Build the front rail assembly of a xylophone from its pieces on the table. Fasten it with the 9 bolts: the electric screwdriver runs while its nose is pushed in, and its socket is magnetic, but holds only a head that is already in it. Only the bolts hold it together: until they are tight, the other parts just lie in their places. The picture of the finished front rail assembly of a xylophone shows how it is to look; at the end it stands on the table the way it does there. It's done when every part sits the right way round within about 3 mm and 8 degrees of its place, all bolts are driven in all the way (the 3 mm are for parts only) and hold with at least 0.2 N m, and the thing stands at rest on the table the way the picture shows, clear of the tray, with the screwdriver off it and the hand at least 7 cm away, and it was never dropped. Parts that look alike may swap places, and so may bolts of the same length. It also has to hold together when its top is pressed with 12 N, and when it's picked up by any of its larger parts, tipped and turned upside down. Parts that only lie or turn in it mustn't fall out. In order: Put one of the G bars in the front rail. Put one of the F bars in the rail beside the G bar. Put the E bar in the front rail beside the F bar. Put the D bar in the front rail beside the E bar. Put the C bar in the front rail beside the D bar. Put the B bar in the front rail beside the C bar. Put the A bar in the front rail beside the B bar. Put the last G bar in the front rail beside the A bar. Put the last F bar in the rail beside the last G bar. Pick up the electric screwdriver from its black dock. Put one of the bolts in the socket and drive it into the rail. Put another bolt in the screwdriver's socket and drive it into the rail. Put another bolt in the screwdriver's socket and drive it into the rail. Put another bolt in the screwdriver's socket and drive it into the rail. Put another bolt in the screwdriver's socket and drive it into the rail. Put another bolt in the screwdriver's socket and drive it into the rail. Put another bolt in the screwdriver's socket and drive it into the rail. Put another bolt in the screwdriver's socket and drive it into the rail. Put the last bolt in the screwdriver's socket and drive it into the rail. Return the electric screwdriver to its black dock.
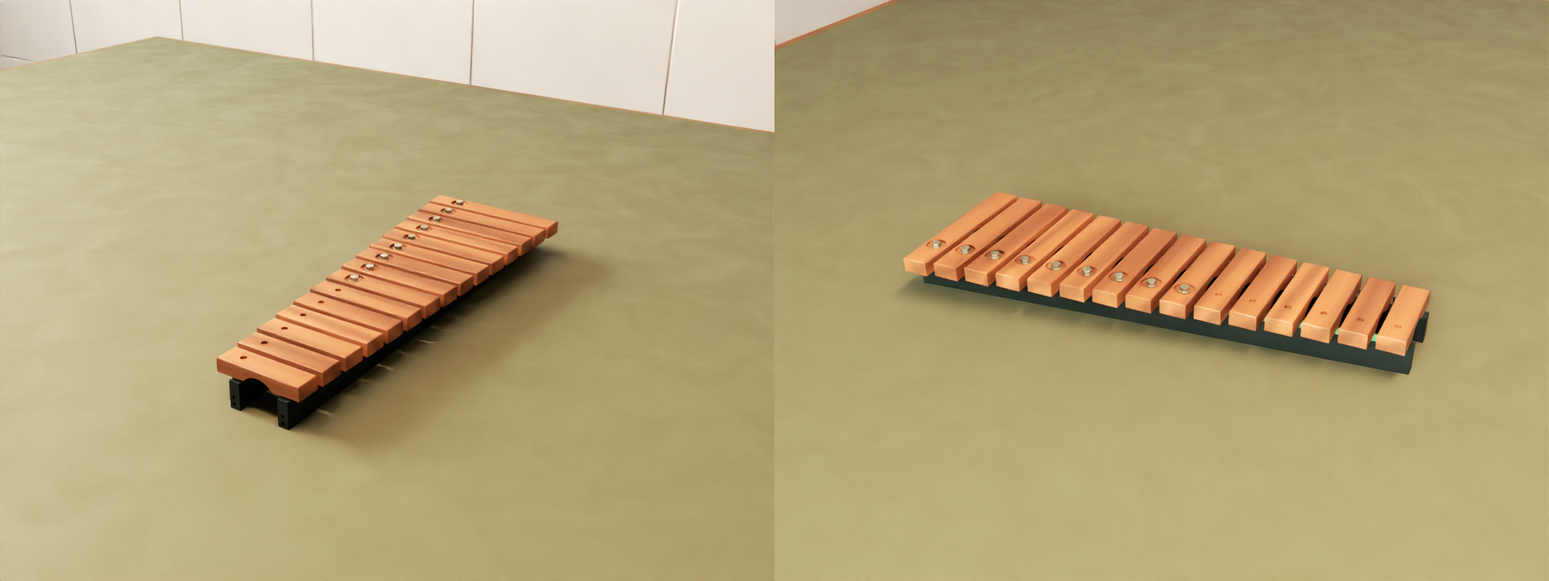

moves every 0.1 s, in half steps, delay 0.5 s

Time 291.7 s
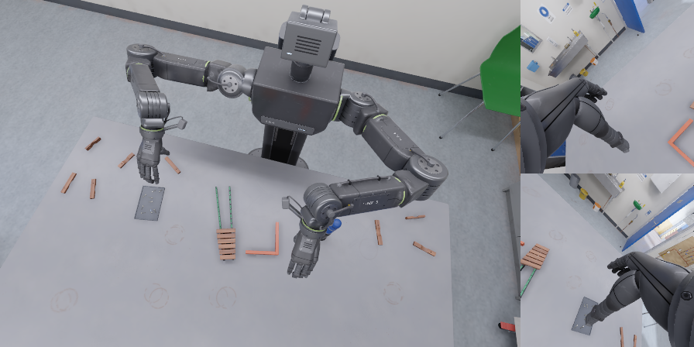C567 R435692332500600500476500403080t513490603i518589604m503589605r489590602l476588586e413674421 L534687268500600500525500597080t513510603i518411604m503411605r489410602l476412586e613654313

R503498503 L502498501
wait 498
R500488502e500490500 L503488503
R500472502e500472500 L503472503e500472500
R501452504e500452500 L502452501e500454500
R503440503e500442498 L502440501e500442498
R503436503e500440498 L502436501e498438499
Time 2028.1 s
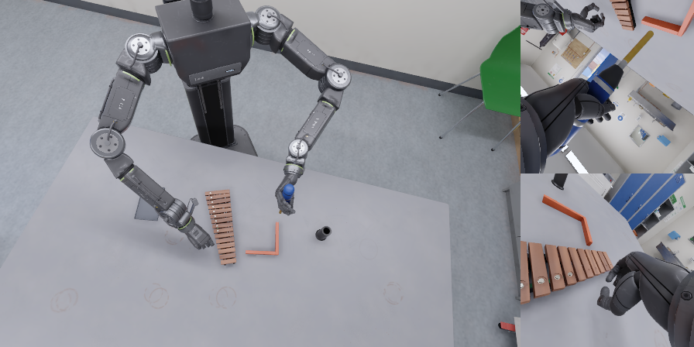C567 R463768290510599491574487434003t514528590i515551591m505537562r492534555l483533550e393688350 L540712304540504408590477538000t520452602i518443603m503461606r490458600l477456591e576685418

hold
hold
L499498502500500502500
Lm500505498
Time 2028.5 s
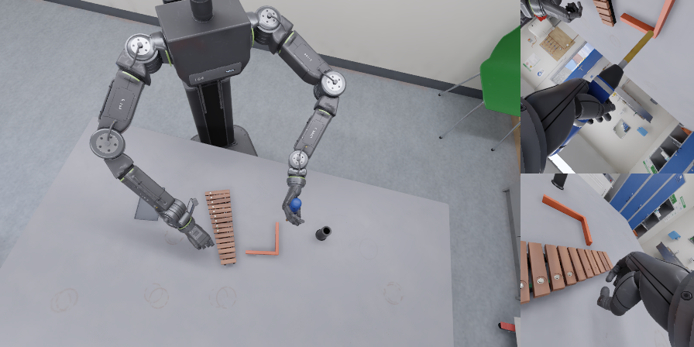C567 R463768290510599491574487434003t514528590i515551591m505537562r492534555l483533550e393688350 L547721299551509414584474547000t520452602i518443603m504463604r490458600l477456591e572687413

L499498504
hold
Lm500506497
B501501500
B505508500
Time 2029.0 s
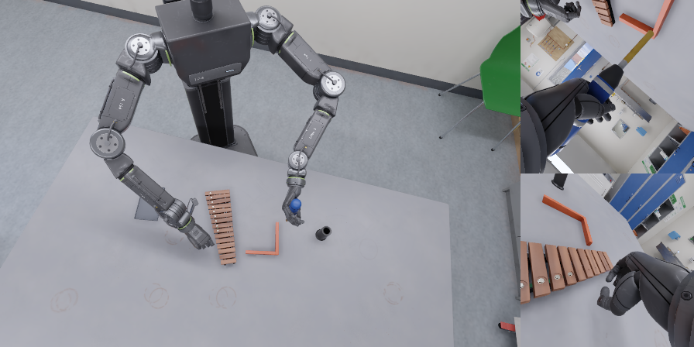C567 R463768290510599491574487434003t514528590i515551591m505537562r492534555l483533550e393687350 L547721299552509415584474548000t520452602i518443603m504463604r490458600l477456591e572687413

Lm500502500 B513520500
Lm500501500 B522532500
B528541501
Lm501504498 B532547501
B532548501
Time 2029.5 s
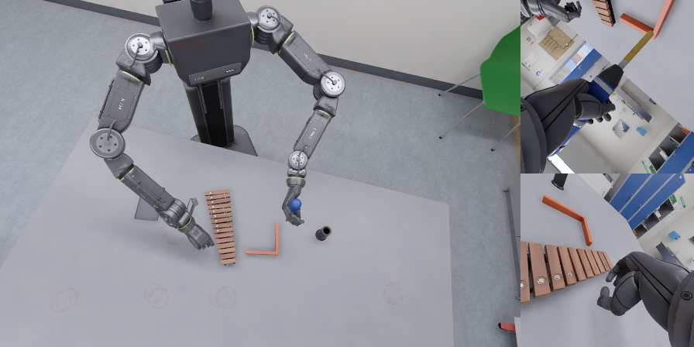C567 R463768290510599491574486434003t514528590i515551591m505537562r492534555l483533550e393687350 L547721299552509415584474548000t520452602i518443603m504463604r490458600l477456591e572687413

Ll499500500 B529543501
Lm500505497 B524535501
Lm500506497 B516524500
Lm500505498 B507511500
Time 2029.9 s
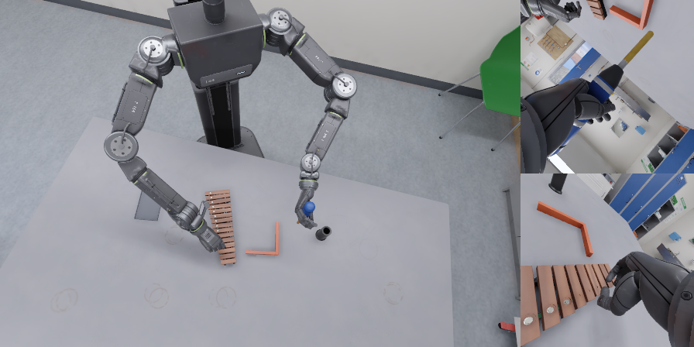C567 R477768287511599491574486434003t514528590i515551591m505537562r492534555l483533550e408688347 L561721296552509415584474548000t520452602i518443603m503462606r490458600l477456591e586688410

Lm501500501
hold
Lm501501500l501500499
Lm501506497
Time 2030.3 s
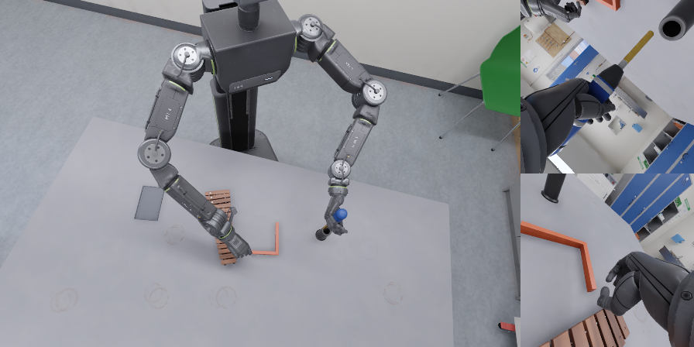C567 R500768282510599491574487434003t514528590i515551591m505537562r492534555l483533550e429687342 L584722291552510415584475548000t520452602i518443603m503462605r490458600l476455591e608687405

Lm501507496
Ll501502500
Lm501504498
Li499507498
